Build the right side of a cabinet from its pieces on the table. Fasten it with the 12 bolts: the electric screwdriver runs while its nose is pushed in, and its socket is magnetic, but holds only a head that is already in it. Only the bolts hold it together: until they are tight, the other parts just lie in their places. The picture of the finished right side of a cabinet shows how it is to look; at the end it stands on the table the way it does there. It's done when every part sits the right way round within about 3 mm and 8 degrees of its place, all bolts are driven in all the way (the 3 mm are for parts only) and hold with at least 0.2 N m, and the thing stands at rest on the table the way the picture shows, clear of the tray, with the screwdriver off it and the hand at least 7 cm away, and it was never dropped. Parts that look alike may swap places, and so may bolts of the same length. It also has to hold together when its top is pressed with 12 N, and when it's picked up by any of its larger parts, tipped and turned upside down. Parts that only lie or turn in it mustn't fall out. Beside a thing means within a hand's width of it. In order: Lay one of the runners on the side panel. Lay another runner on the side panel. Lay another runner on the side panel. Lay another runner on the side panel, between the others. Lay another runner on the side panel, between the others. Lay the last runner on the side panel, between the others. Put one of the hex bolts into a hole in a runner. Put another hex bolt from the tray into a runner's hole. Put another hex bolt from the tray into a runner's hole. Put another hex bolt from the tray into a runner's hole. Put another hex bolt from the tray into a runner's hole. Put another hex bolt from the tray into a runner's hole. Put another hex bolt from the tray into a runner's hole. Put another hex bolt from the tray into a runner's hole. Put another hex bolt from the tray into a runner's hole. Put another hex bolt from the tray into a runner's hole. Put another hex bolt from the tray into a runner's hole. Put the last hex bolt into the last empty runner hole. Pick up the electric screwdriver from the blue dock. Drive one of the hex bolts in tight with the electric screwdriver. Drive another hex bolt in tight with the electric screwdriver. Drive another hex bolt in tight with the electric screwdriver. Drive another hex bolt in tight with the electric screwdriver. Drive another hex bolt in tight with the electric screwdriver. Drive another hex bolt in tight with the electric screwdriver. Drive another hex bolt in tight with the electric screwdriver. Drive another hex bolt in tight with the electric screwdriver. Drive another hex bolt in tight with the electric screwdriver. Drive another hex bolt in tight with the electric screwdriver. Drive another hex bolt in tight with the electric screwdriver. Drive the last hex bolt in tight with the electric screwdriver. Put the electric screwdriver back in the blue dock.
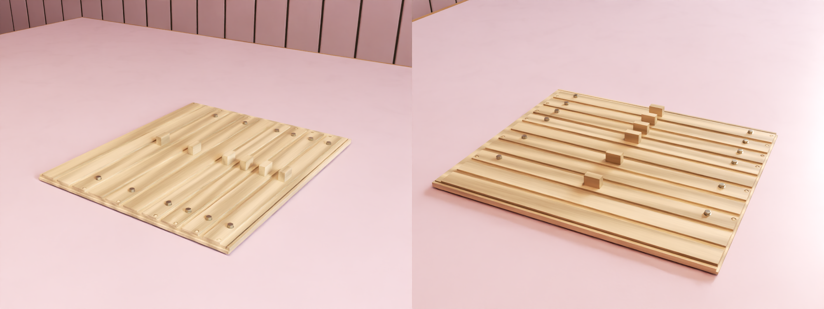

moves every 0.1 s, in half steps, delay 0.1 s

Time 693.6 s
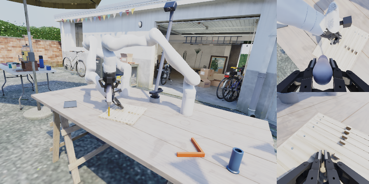C516 R477609514572570507517492402007e404492556 L456567481492594534598502518036e523478501

hold
hold
L500504498
L500500500
L500498500
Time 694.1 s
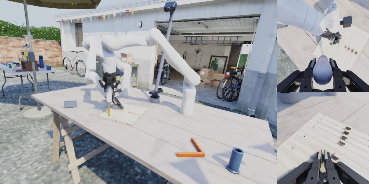C516 R477609514572570507517492402006e404492556 L456567481492594534598502518036e523478501

L500498500
hold
hold
hold
hold
